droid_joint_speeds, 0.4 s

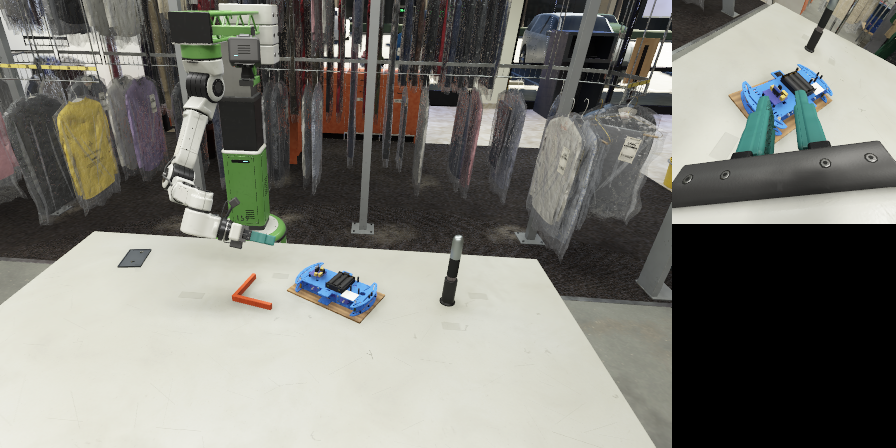R joints 19 37 -56 83 95 -69 82, 824 335 176, -18 94 -30, 81 31 49, 25. Torso joints 499. Base. Camera 1905 609 810, -88 -6 -46, -8 100 2

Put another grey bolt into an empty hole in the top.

[0.54, -0.12, -0.35, 0.56, -0.58, -0.28, -0.87, 0.77, 0.000, 0.000, 0.000, 0.000]
